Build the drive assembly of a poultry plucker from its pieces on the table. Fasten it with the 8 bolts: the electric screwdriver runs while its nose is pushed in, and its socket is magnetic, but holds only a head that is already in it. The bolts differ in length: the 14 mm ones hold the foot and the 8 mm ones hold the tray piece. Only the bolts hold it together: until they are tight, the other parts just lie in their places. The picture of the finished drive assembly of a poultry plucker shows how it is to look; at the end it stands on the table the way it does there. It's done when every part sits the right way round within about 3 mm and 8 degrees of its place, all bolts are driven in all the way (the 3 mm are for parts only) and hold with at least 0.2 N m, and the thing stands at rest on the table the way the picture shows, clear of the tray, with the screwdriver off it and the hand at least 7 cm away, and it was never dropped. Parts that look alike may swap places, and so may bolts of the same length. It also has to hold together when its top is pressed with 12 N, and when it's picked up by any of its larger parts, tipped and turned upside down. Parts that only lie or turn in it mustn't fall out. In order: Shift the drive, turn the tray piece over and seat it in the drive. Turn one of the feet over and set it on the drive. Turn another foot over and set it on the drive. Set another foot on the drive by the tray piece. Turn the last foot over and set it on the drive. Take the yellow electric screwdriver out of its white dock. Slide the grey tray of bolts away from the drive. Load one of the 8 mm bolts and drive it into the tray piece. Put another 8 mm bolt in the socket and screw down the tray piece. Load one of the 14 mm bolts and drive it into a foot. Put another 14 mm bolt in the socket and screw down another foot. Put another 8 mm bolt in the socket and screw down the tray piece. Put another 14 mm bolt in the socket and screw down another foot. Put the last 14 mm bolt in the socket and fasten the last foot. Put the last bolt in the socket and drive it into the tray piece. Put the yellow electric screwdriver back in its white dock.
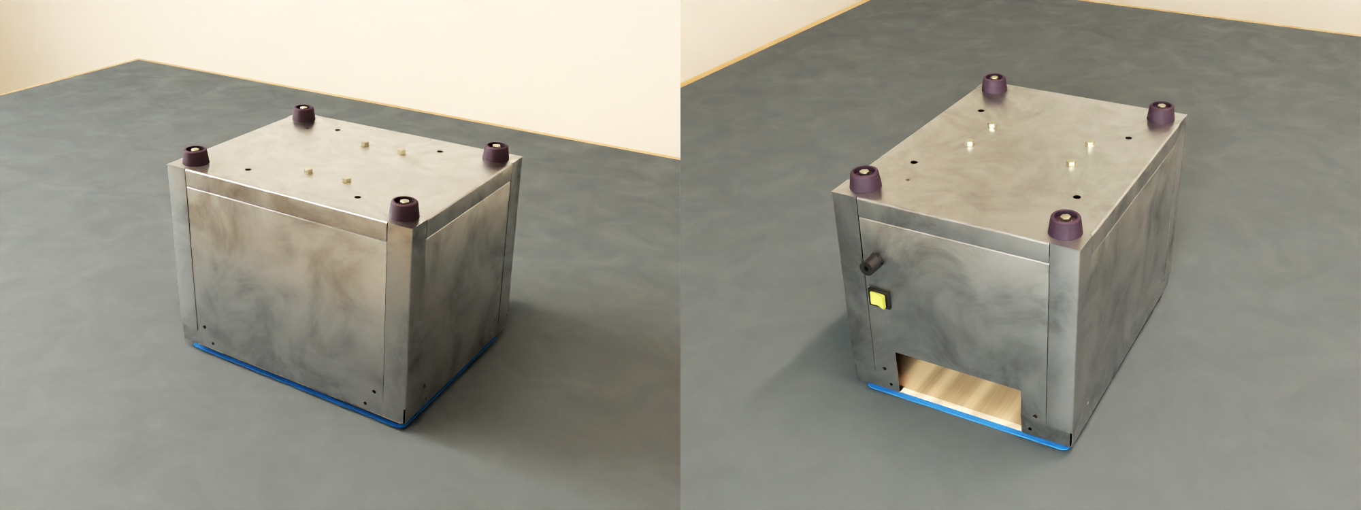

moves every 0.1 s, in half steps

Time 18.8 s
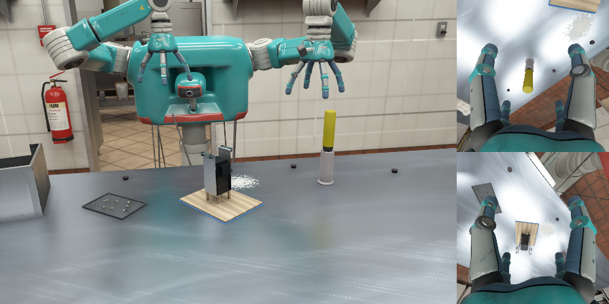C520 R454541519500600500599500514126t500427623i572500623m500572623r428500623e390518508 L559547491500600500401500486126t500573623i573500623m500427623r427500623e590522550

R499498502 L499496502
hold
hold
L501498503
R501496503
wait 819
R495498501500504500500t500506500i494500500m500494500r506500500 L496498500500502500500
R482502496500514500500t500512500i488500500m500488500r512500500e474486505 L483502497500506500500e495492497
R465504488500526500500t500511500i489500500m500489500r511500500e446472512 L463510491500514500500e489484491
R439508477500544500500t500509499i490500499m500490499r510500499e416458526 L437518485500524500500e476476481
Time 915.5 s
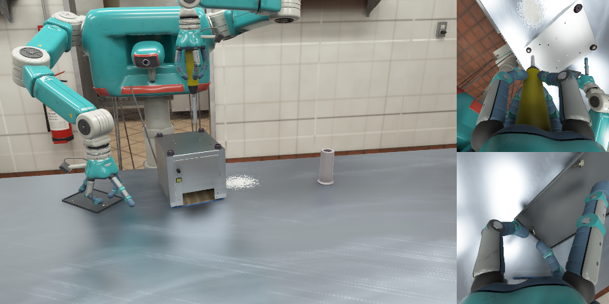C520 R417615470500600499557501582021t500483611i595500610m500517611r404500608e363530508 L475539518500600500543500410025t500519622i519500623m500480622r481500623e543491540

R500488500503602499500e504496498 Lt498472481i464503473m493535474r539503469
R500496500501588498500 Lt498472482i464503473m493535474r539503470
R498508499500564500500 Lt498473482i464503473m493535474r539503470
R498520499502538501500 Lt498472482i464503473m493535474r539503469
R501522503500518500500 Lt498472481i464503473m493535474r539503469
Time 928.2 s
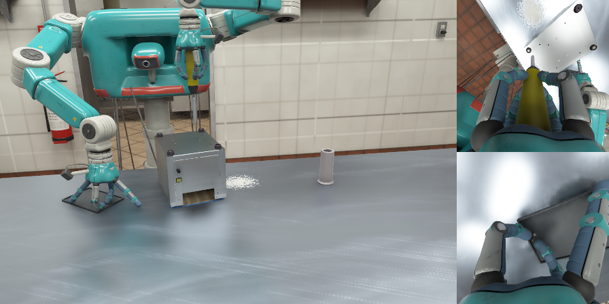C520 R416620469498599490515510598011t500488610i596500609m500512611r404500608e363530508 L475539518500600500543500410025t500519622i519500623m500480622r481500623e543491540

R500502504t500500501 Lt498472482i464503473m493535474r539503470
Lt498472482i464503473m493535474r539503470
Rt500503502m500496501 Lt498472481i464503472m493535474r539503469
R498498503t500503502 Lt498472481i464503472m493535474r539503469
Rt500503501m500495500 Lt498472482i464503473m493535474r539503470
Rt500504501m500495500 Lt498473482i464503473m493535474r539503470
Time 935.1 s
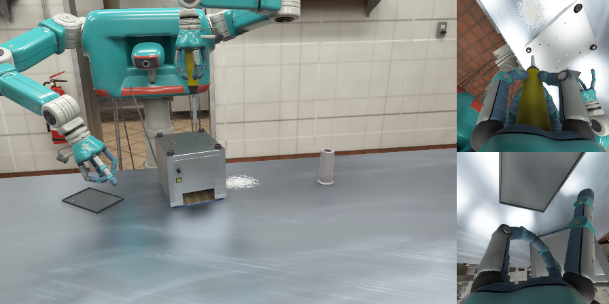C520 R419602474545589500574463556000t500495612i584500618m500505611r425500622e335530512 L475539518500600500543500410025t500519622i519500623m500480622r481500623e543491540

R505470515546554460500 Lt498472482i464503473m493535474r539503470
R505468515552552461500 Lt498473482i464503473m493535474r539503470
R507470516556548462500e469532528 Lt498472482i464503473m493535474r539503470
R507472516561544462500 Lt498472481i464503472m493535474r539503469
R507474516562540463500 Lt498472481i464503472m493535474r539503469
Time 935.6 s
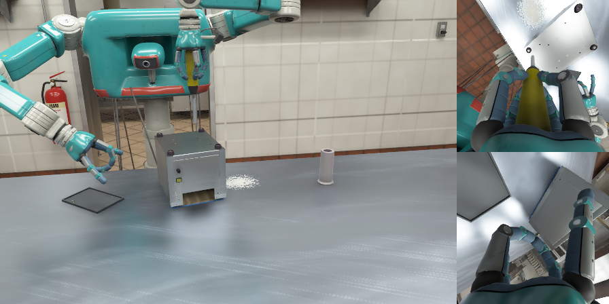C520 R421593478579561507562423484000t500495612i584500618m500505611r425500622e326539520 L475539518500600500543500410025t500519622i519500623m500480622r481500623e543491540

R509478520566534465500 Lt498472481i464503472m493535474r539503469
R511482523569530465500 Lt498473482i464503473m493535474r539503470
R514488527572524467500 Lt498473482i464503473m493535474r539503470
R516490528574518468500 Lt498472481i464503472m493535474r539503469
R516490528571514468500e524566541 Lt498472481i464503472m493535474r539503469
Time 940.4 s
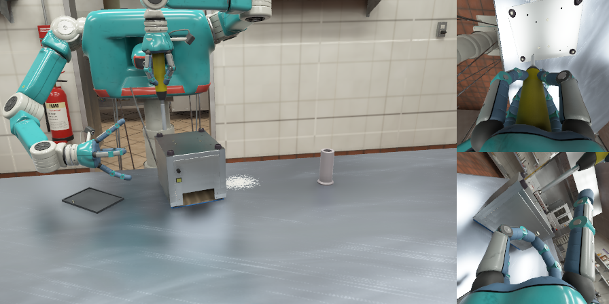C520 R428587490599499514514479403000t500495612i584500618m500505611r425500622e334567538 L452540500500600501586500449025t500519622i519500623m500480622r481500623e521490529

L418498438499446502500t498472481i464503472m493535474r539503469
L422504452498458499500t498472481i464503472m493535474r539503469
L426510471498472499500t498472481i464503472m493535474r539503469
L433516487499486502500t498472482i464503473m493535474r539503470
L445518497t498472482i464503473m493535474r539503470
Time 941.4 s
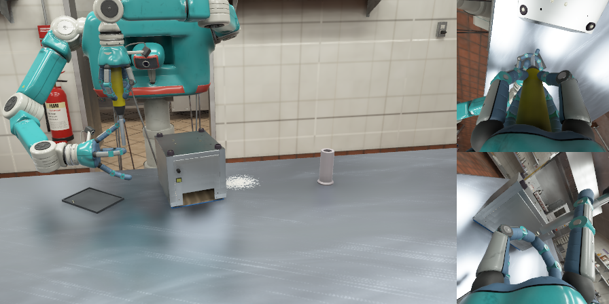C520 R428587490599499514514479403000t500495612i584500618m500505611r425500622e334567538 L428547491500600501597501476025t500519622i519500623m500480622r481500623e491494526

R499496502 Lt498473482i464503473m493535474r539503470
Lt498473482i464503472m493535474r539503470
Lt498473482i464503472m493535474r539503469
Lt498473482i464503472m493535474r539503469
Lt498473482i464503472m493535474r539503469
Lt498473482i464503472m493535474r539503470
Lt498473482i464503472m493535474r539503470
Lt498473482i464503472m493535474r539503469
Lt498473482i464503472m493535474r539503469
Lt498473482i464503472m493535474r539503469
Lt498473482i464503472m493535474r539503470
Lt498473482i464503472m493535474r539503470
Lt498473482i464503472m493535474r539503469
Lt498473482i464503472m493535474r539503469
Lt498473482i464503472m493535474r539503469
Lt498473482i464503472m493535474r539503470
Lt499473482i464503472m493535474r539503470
Lt499473482i464503472m493535474r539503469
Lt499473482i464503472m493535474r539503469
Lt499473482i464503472m493535474r539503469
Lt499473482i464503472m493535474r539503470
Lt499473482i464503472m493535474r539503470
Lt499473482i464503472m493535474r539503469
Lt499473482i464503472m493535474r539503469
Lt499473482i464503472m493535474r539503469
Lt499473482i464503472m493535474r539503470
Lt499473482i464503472m493535474r539503470
Lt499473482i464503472m493535474r539503469
Lt499473482i464503472m493535474r539503469
Lt499473482i464503472m493535474r539503469
Lt499473482i464503472m493535474r539503470
Lt499473482i464503472m493535474r539503470
Lt499473482i464503472m493535474r539503469
Lt499473482i464503472m493535474r539503469
Lt499473482i464503472m493535474r539503469
Lt499473482i464503472m493535474r539503470
Lt499473482i464503472m493535474r539503470
Lt499473482i464503472m493535474r539503469
Lt499473482i464503472m493535474r539503469
Lt499473482i464503472m493535474r539503469
Lt499473482i464503472m493535474r539503470
Lt499473482i464503472m493535474r539503470
Lt499473482i464503472m493536474r539503469
Lt499473482i464503472m493536474r539503469
Lt499473482i464503472m493535474r539503469
Lt499473482i464503472m493535474r539503470
Lt499473482i464503472m493536474r539503470
Lt499473482i464503472m493536474r539503469
L501496503t499473482i464503472m493536474r539503469
L502496501t499473482i464503472m493536474r539503469
L503498499t499473482i464503472m493536474r539503470
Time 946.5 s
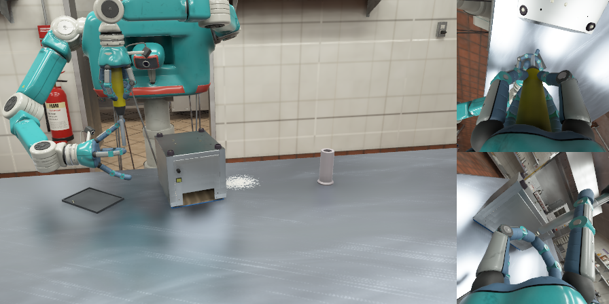C520 R428587490599499514514479403000t500495612i584500618m500505611r425500622e334567538 L428547491499600501597501476025t500519622i519500623m500480622r481500623e491494526

L503502499t499473482i464503472m493536474r539503470
L500504500t499473482i464503472m493536474r539503469
L499502502t499473482i464503472m493536474r539503469
L499500502t499473482i464503472m493536474r539503469
L499498502498498499500t499473482i464503472m493536474r539503470
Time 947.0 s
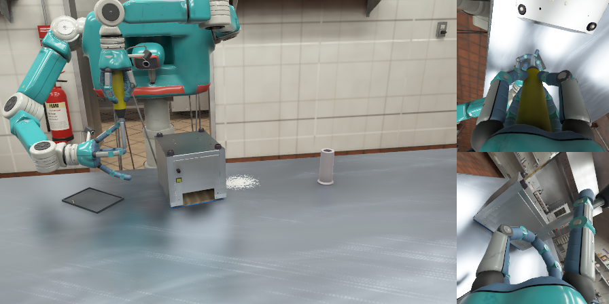C520 R428587490599499514514479403000t500495612i584500618m500505611r425500622e334567538 L428549490499600501597501476025t500519622i519500623m500480622r481500623e491495526

L501500503t499473482i464503472m493536474r539503469
L499500502t499473482i464503472m493536474r539503469
L500500500t499473482i464503472m493536474r539503469
Lt499473482i464503472m493536474r539503469
Lt499473482i464503472m493536474r539503469
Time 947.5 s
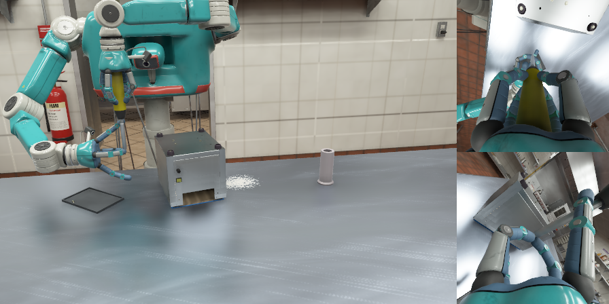C520 R428587490599499514514480403000t500495612i584500618m500506611r425500622e334567538 L428550490500600501597500477025t500518622i519500623m500480622r481500623e491495525

Lt499473482i464503472m493536474r539503469
Lt499473482i464503472m493536474r539503469
Lt499473482i464503472m493536474r539503469
Lt499473482i464503472m493536474r539503469
Lt499473482i464503472m493536474r539503469
Lt499473482i464503472m493536474r539503469
Lt499473482i464503472m493536474r539503469
Lt499473482i464503472m493536474r539503469
Lt499473482i464503472m493536474r539503469
Lt499473482i464503472m493536474r539503469
Lt499473482i464503472m493536474r539503469
Lt499473482i464503472m493536474r539503469
Lt499473482i464503472m494536474r539503469
Lt499473482i464503472m494536474r539503469
Lt499473482i464503472m494536474r539503469
Lt499473482i464503472m494536474r539503469
Lt499473482i464503472m494536474r539503469
Lt499473482i464503472m494536474r539503469
Lt499473482i464503472m494536474r539503469
Lt499473482i464503472m494536474r539503469
Lt499473482i464503472m494536474r539503469
Lt499473482i464503472m494536473r539503469
Lt499473482i464503472m494536473r539503469
Lt499473482i464503472m494536474r539503469
Lt499473482i464503472m494536474r539503469
Lt499473482i464503472m494536474r539503469
Lt499473482i464503472m494536473r539503469
Lt499473482i464503472m494536473r539503469
Lt499473482i464503472m494536473r539503469
Lt499473482i464503472m494536473r539503469
Lt499473482i464503472m494536473r539503469
Lt499473482i464503472m494536473r539503469
Lt499473482i464503472m494536473r539503469
Lt499473482i464503472m494536473r539503469
Lt499473482i464503472m494536473r539503469
Lt499473482i464503472m494536473r539503469
Lt499473482i464503472m494536473r539503469
Lt499473482i464503472m494536473r539503469
Lt499473482i464503472m494536473r539503469
Lt499473482i464503472m494536473r539503469
Lt499473482i464503472m494536473r539503469
Lt499473482i464503472m494536473r539503469
Lt499473482i464503472m494536473r539503469
Lt499473482i464503472m494536473r539503469
Lt499473482i464503472m494536473r539503469
Lt499473482i464503472m494536473r539503469
Lt499473482i463503472m494536473r539503469
Lt499473482i463503472m494536473r539503469
Lt499473482i463503472m494536473r539503469
Lt499473482i463503471m494536473r539503469
Lt499473482i463503471m494536473r539503469
Lt499473482i464503471m494536473r539503469
Lt499473482i464503471m494536473r539503469
Lt499473482i464503472m494536473r539503469
Lt499473482i464503472m494536473r539503469
Lt499473482i464503472m494536473r539503469
Lt499473482i464503472m494536473r539503469
Lt499473482i464503472m494536473r539503469
Lt499473482i464503472m494536473r539503469
Lt499473482i464503472m494536473r539503469
Lt499473482i464503472m494536473r539503469
Lt499473482i464503472m494536473r539503469
Lt499473482i464503472m494536473r539503469
Rt500507494m500490493 Lt499473482i464503472m494536473r539503469
Rt500502498m500497498 Lt499473482i464503472m494536473r539503469
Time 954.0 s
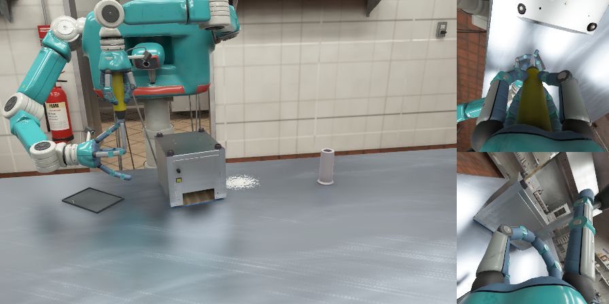C520 R428587490599499514514479403000t500495612i584500618m500505611r425500622e334567538 L428550490500600501597500477025t500518622i519500623m500480622r481500623e491495525

Rt500499500i501500500m500501500 Lt499473482i464503472m494536473r539503469
Rt500498500m500502500 Lt499473482i464503472m494536473r539503469
Rt500496500m500504500 Lt499473482i464503472m494536473r539503469
Lt499473483i464503472m494536473r539503469
Ri499500501 Lt499473483i464503472m494536474r539503470
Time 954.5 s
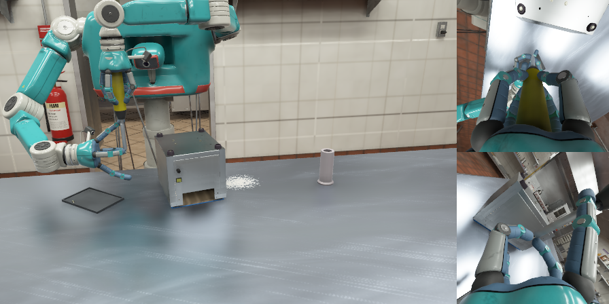C520 R428587490599499514514479403004t500491612i585500618m500508611r425500622e334567538 L428550490500600500597500477025t500519622i519500623m500480622r481500623e491495525

Rm500503501 Lt499473482i464503472m494536473r539503469
R499496502i501500500r499500499 Lt499473482i464503472m494536473r539503469
R495496501 L501494503t499473482i464503472m494536473r539503469
R486496501t500496500i503500498m500505500r495500498 L505492503t499473482i464503472m494536473r539503469
R472500497500500507500t500495500i505500497r490500495 L514480504t499473482i464503472m494536473r539503469
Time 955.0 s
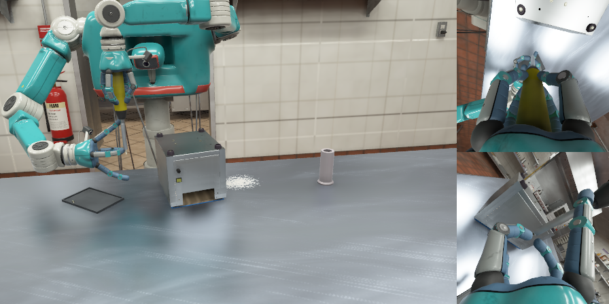C520 R426587489599500514514480403010t500489612i585500618m500512611r422500620e333567539 L429550490500600500597500477025t500519622i519500623m500480622r481500623e491495525

R460504492503502518500i509500493m500503500r485500492 L522468502t499473482i464503472m494536473r539503469
R453510488503502537500m500501500r487500491 L534454498t499473482i464503472m494536473r539503469
R448516485503502553500i505500496r490500492 L548446494t499473482i464503472m494536473r539503469
R447522479504504566500i504500497r496500496e447406453 L565448490t499473482i464503472m494536473r539503469
R450528479503506575500r494500494 L579460490t499473482i464503472m494536473r539503469
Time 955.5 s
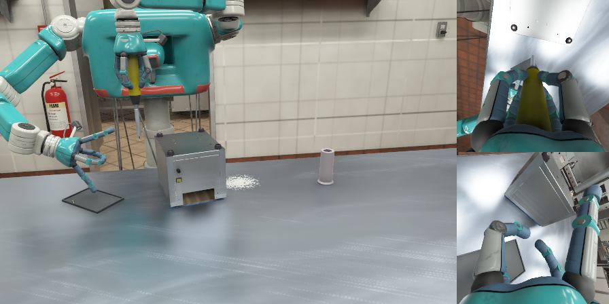C520 R412594485590543512518491402015t500486612i590500614m500514611r409500613e320553532 L442539488500600500597500477025t500519622i519500623m500480622r481500623e501490526

R451530480502508577500 L591476490t499473482i464503472m494536473r539503469
R453532481502512577500i503500497 L597488491t499473482i464503472m494536473r539503469
R455532482501514575500i503500497r494500495 L600492491t499473482i464503472m494536473r539503469
R456534485500514577500i503500497r497500497 L601494489t499473482i464503472m494536473r539503469
R457540483498516576500r497500497 L601496489t499473482i464503472m494536473r539503469
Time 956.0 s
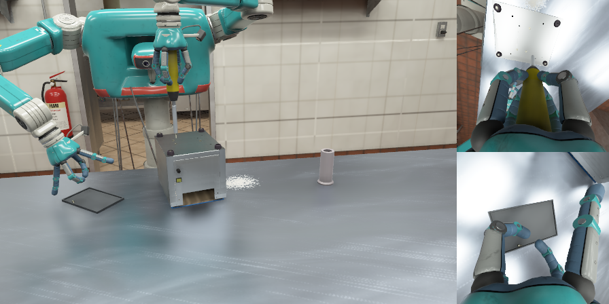C520 R400604480547588507510502401015t500486612i591500613m500514611r405500610e322529518 L466537485500600500597500477025t500519622i519500623m500480622r481500623e522489530

R460542480494516571500i504500497 L600498491t499473482i464503472m494536473r539503469
R468540483492514559500r498500498 L596498488t499473482i464503472m494536473r539503469
R475538487494512544500r498500498 L591498490t499473482i464503472m494536473r539503469
R487536494497506524500i503500497 L571504492t499473482i464503472m494536473r539503469
R496532500499502509500i503500497r498500498 L548508494t499473482i464503472m494536473r539503469
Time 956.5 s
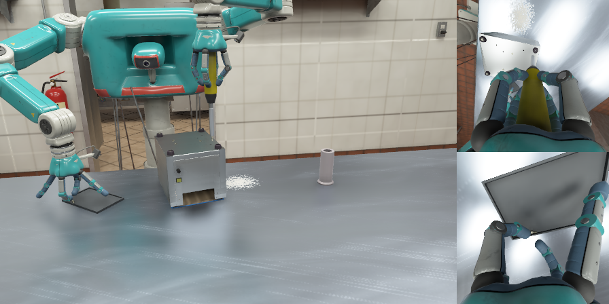C520 R391616476502600500498500400015t500486612i594500611m500514611r407500612e337527510 L490538481499600500597501476025t500519622i519500623m500480622r481500623e536490536

R498522503r498500498e515510498 L525508497t499473482i464503472m494536473r539503469
R500512504i502500498r498500498 L512504500t499473482i464503472m494536473r539503469
Rr496500496 L502502504t499473482i464503472m494536473r539503469
R500500507500500500500 Lt499473482i464503472m494536473r539503469
R501500510i502500498 Lt499473482i464503472m494536473r539503469
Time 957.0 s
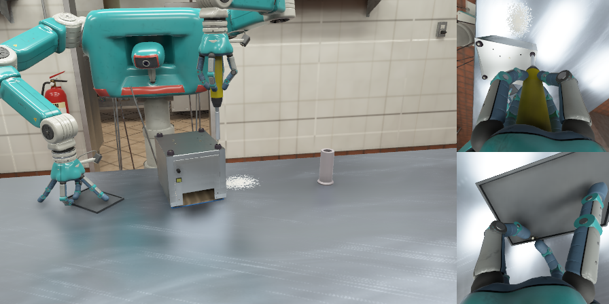C520 R391619476501600500498500400015t500486612i593500612m500513611r408500612e339528510 L494541480500600500597500476025t500519622i519500623m500480622r481500623e538491537

R499498513 Lt499473482i464503472m494536473r539503469
R498498515m500501501 L499494502t499473482i464503472m494536473r539503469
R499500513i502500498 Lt499473482i464503472m494536473r539503469
R499500513 Lt499473482i464503472m494536473r539503469
R499500513i504500496 Lt499473482i464503472m494536473r539503469
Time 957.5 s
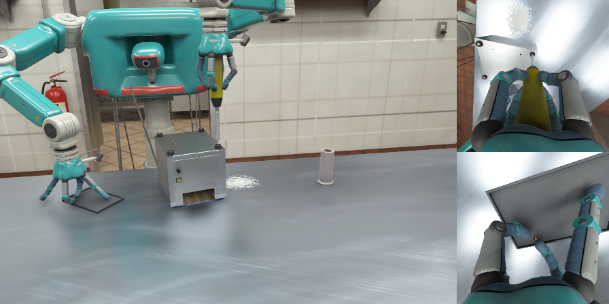C520 R391619480501600500498500400015t500486612i591500613m500514611r408500612e338528511 L494541480500600500597500477025t500519622i519500623m500480622r481500623e538491537

R499500513m500501501 Lt499473482i464503472m494536473r539503469
R500498512 Lt499473482i464503472m494536473r539503469
R498498511 Lt499473482i464503472m494536473r539503469
R499496509 Lt499473482i464503472m494536473r539503469
R500490507 Lt499473482i464503472m494536473r539503469
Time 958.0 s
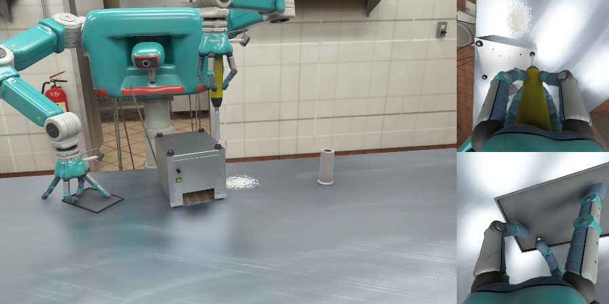C520 R391620482501600500498501400016t500486612i592500612m500514611r408500612e336528511 L494541480500600500597500477025t500519622i519500623m500480622r481500623e538491537

R501482503 Lt499473482i464503472m494536473r539503469
R501476498 Lt499473482i464503472m494536473r539503469
R501474498 Lt499473482i464503472m494536473r539503469
R500476500 Lt499473482i464503472m494536473r539503469
R498482499 Lt499473482i464503472m494536473r539503469
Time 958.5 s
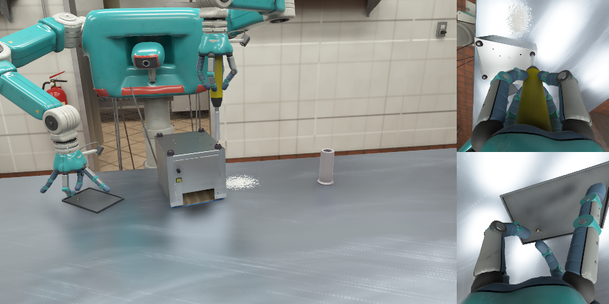C520 R391614482501600500498500400016t500486612i592500612m500514611r408500612e335525511 L494541480500600500597500477025t500519622i519500623m500480622r481500623e538491537

R500488500 Lt499473482i464503472m494536473r539503469
Lt499473482i464503472m494536473r539503469
Lt499473482i464503472m494536473r539503469
R499498502 Lt499473482i464503472m494536473r539503469
Lt499473482i464503472m494536473r539503469
Lt499473482i464503472m494536473r539503469
Lt499473482i464503472m494536473r539503469
Lt499473482i464503472m494536473r539503469
Lt499473482i464503472m494536473r539503469
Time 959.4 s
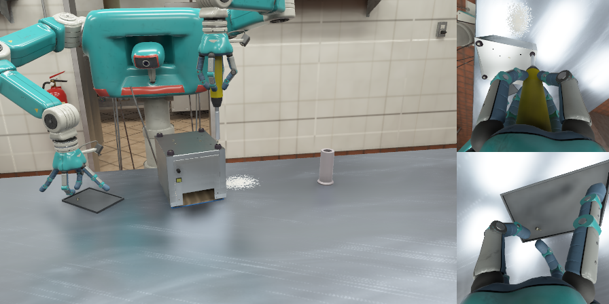C520 R391614481501600500498500400016t500486612i592500612m500514611r408500612e335525511 L494541480500600500597500477025t500519622i519500623m500480622r481500623e538491537

Lt499473482i464503472m494536473r539503469
Lt499473482i464503472m494536473r539503469
Lt499473482i464503472m494536473r539503469
Lt499473482i464503472m494536473r539503469
Lt499473482i464503472m494536473r539503469
Lt499473482i464503472m494536473r539503469
Lt499473482i464503472m494536473r539503469
Lt499473482i464503472m494536473r539503469
Lt499473482i464503472m494536473r539503469
Lt499473482i464503472m494536473r539503469
Lt499473482i464503472m494536473r539503469
Lt499473482i464503472m494536473r539503469
Lt499473482i464503472m494536473r539503469
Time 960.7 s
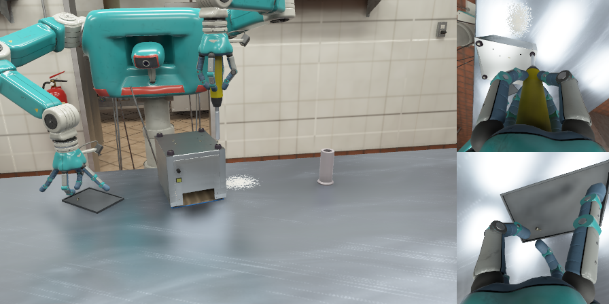C520 R391614481501600500498500400016t500486612i592500612m500514611r408500612e335525511 L494541480500600500597500477025t500519622i519500623m500480622r481500623e538491537

Lt499473482i464503472m494536473r539503469
Lt499473482i464503472m494536473r539503469
Lt499473482i464503472m494536473r539503469
Lt499473482i464503472m494536473r539503469
Lt499473482i464503472m494536473r539503469
Lt499473482i464503472m494536473r539503469
Lt499473482i464503472m494536473r539503469
Lt499473482i464503472m494536473r539503469
Lt499473482i464503472m494536473r539503469
Lt499473482i464503472m494536473r539503469
Lt499473482i464503472m494536473r539503469
Lt499473482i464503472m494536473r539503469
Lt499473482i464503472m494536473r539503469
Lt499473482i464503472m494536473r539503469
Lt499473482i464503472m494536473r539503469
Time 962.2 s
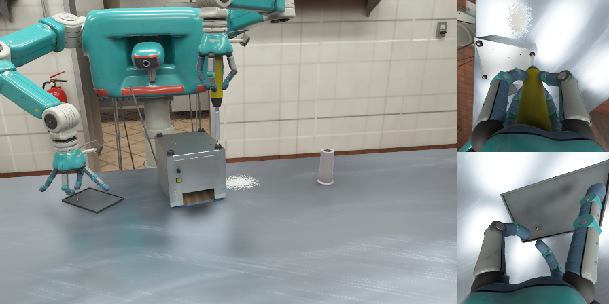C520 R391614481501600500498500400016t500486612i592500612m500514611r408500612e335525511 L494541480500600500597500477025t500519622i519500623m500480622r481500623e538491537

Lt499473482i464503472m494536473r539503469
Lt499473482i464503472m494536473r539503469
Lt499473482i464503472m494536473r539503469
Lt499473482i464503472m494536473r539503469
Lt499473482i464503472m494536473r539503469
Lt499473482i464503472m494536473r539503469
Lt499473482i464503472m494536473r539503469
Lt499473482i464503472m494536473r539503469
Lt499473482i464503472m494536473r539503469
Lt499473482i464503472m494536473r539503469
Lt499473482i464503472m494536473r539503469
Lt499473482i464503472m494536473r539503469
Lt499473482i464503472m494536473r539503469
Lt499473482i464503472m494536473r539503469
Lt499473482i464503472m494536473r539503469
Lt499473482i464503472m494536473r539503469
Lt499473482i464503472m494536473r539503469
Lt499473482i464503472m494536473r539503469
Lt499473482i464503472m494536473r539503469
Lt499473482i464503473m494536473r539503469
Lt499473482i464503473m494536473r539502469
Lt499473483i464503473m494536473r539502469
Lt499473483i464503473m494536473r539502469
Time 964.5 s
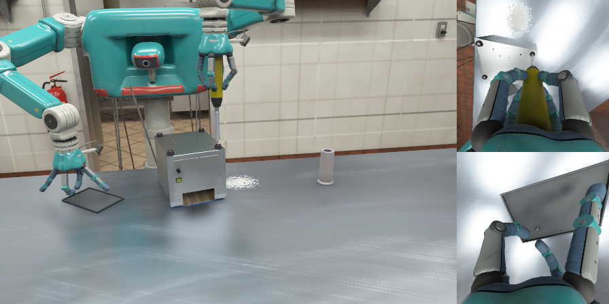C520 R391614481501600500498500400016t500486612i592500612m500514611r408500612e335525511 L494541480500600500597500477025t500519622i519500623m500480622r481500623e538491537

Lt499473482i464503473m494536473r539502469
Lt499473482i464503473m494536473r539502469
Lt499473482i464503473m494536473r539502469
Lt499473482i464503473m494536473r539502469
Lt499473482i464503473m494536473r539502469
Lt499473482i464503473m494536473r539502469
Lt499473482i464503473m494536473r539502469
Lt499473482i464503473m494536473r539502469
Lt499473482i464503473m494536473r539502469
Lt499473482i464503473m494536473r539502469
Lt499473482i464503473m494536473r539502469
Lt499473482i464503473m494536473r539502469
Lt499473482i464503473m494536473r539502469
Lt499473482i464503473m494536473r539502469
Lt499473482i464503473m494536473r539502469
Lt499473482i464503473m494536473r539502469
Lt499473482i464503473m494536473r539502469
Lt499473482i464503473m494536473r539502469
Lt499473482i464503473m494536473r539502469
Lt499473482i464503473m494536473r539502469
Lt499473482i464503473m494536473r539502469
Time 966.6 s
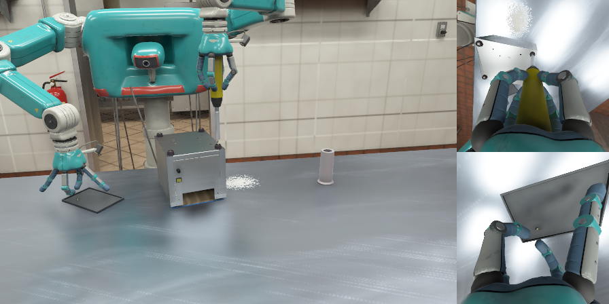C520 R391614481501600500498500400016t500486612i592500612m500514611r408500612e335525511 L494541480500600500597500477025t500519622i519500623m500480622r481500623e538491537

Lt499473482i464503473m494536473r539502469
R499498502500492500500t500502499m500498499 L498498503t499473482i464503473m494536473r539502469
R500498500500476500500t500504497i503500497m500494496r497500498 L498504503t499473482i464503473m494536473r539502469
R502500501500450500500t500507495i501500500m500489493r500500499 L498506503t499473482i464503473m494536473r539502469
R503500499500424500500t500508495i498500502m500488492r503500502 L501504503t499473482i464503473m494536473r539502469
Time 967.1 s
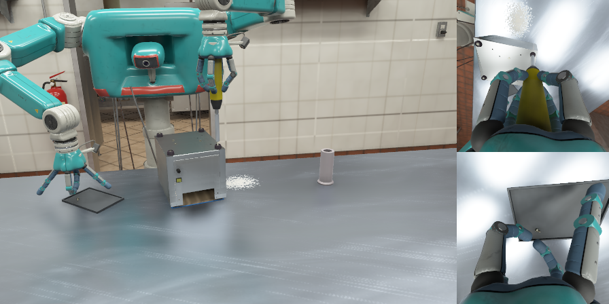C520 R391614481501600501525501403004t500491608i592500612m500508607r408500612e335525511 L494542480500600500597500477025t500519622i519500623m500480622r481500623e538492537

R502502497500404500500i496500503r505500504e511492493 L502500501t499473483i464503473m494536473r539502469
R502502497498394499500t500504499i495500504m500495498r505500504 Lt499473482i464503473m494536473r539502469
R502502497498392499500t500496504i505500495m500507506r494500495 Lt499473482i464503473m494536473r539502469
R502502497500390500500t500496504i506500495r493500494 Lt499473482i464503473m494536473r539502469
R504504498499392502500i504500497e515496495 Lt499473482i464503473m494536473r539502469
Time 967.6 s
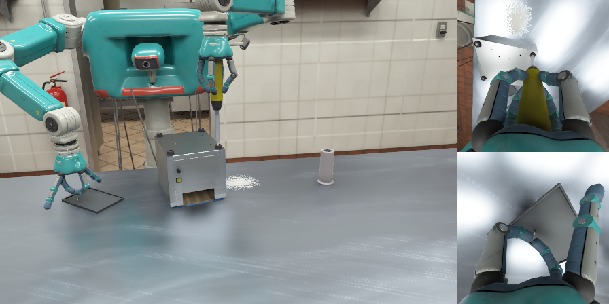C520 R392615480501600501591500458004t500491610i591500613m500508609r407500611e338524509 L494543480500600500597500477025t500519622i519500623m500480622r481500623e539493537

R505504496499396502500i504500497 Lt499473482i464503473m494536473r539502469
R504502498500412500500m500501501 Lt499473482i464503473m494536473r539502469
R501500498500438500500i503500497 Lt499473482i464503473m494536473r539502469
R500500500500464500500i503500497 Lt499473482i464503473m494536473r539502469
R500498500500484500500i503500497 Lt499473482i464503473m494536473r539502469
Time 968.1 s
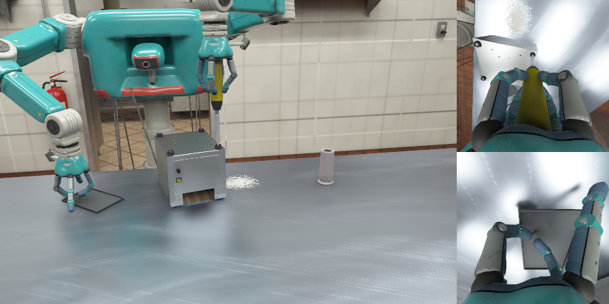C520 R393617479500600501596500527008t500490611i593500611m500511611r404500608e340524509 L494543480500600500597500477025t500519622i519500623m500480622r481500623e539493537

Ri502500498 Lt499473482i464503473m494536473r539502469
Lt499473482i464503473m494536473r539502469
Lt499473482i464503473m494536473r539502469
Ri502500498 Lt499473482i464503473m494536473r539502469
Lt499473482i464503473m494536473r539502469
Ri502500498 Lt499473482i464503473m494536473r539502469
Ri502500498 Lt499473482i464503473m494536473r539502469
Ri502500498 Lt499473482i464503473m494536473r539502469
Lt499473482i464503473m494536473r539502469
Lt499473482i464503473m494536473r539502469
Lt499473482i464503473m494536473r539502469
Lt499473482i464503473m494536473r539502469
Lt499473482i464503473m494536473r539502469
Lt499473482i464503473m494536473r539502469
Lt499473482i464503473m494536473r539502469
Lt499473482i464503473m494536473r539502469
Lt499473482i464503473m494536473r539502469
Lt499473483i464503473m494536473r539502469
Lt499473483i464503473m494536473r539502469
Lt499473482i464503473m494536473r539502469
Lt499473482i464503473m494536473r539502469
Lt499473482i464503473m494536473r539502469
Lt499473482i464503473m494536473r539502469
Lt499473482i464503473m494536473r539502469
Lt499473482i464503473m494536473r539502469
Lt499473483i464503473m494536473r539502469
Lt499473483i464503473m494536473r539502469
Lt499473482i464503473m494536473r539502469
Lt499473482i464503473m494536473r539502469
Lt499473482i464503473m494536473r539502469
Lt499473482i464503473m494536473r539502469
Lt499473482i464503473m494536473r539502469
Lt499473483i464503473m494536473r539502469
Lt499473483i464503473m494536473r539502469
Lt499473482i464503473m494536473r539502469
Lt499473482i464503473m494536473r539502469
Lt499473482i464503473m494536473r539502469
Lt499473482i464503473m494536473r539502469
Lt499473482i464503473m494536472r539502469
Lt499473483i464503473m494536473r539502469
Lt499473483i464503473m494536473r539502469
Lt499473482i464503473m494536473r539502469
Lt499473482i464503473m494536473r539502469
Lt499473482i464503473m494536473r539502469
Lt499473482i464503473m494536472r539502469
Lt499473482i464503473m494536472r539502469
Lt499473483i464503473m494536473r539502469
Lt499473483i464503473m494536473r539502469
Lt499473482i464503473m494536472r539502469
Lt499473482i464503473m494536473r539502469
Lt499473482i464503473m494536473r539502469
Lt499473482i464503473m494536472r539502469
Lt499473482i464503473m494536472r539502469
Lt499473482i464503473m494536472r539502469
Lt499473483i464503473m494536473r539502469
Lt499473483i464503473m494536473r539502469
Lt499473482i464503473m494536472r539502469
Lt499473482i464503473m494536473r539502469
Lt499473482i464503473m494536472r539502469
Lt499473482i464503473m494536472r539502469
L500498504t499473482i464503473m494536472r539502469
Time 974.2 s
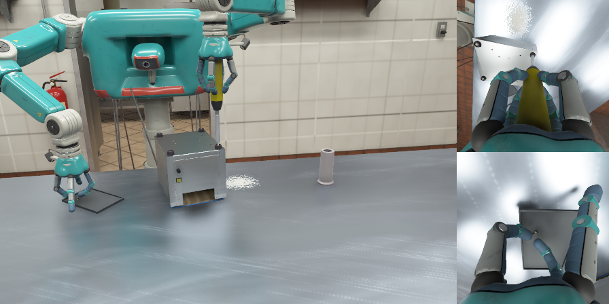C520 R393617479500600501596500527008t500490611i590500614m500511611r404500608e340524509 L494543480500600500597500477025t500519622i519500623m500480622r481500623e539493537

L500504504t499473483i464503473m494536473r539502469
R501500503 L501504503t499473482i464503473m494536472r539502469
R502506501 L501500503t499473482i464503473m494536472r539502469
R502510501 Lt499473482i464503473m494536472r539502469
R502510501 Lt499473482i464503473m494536472r539502469
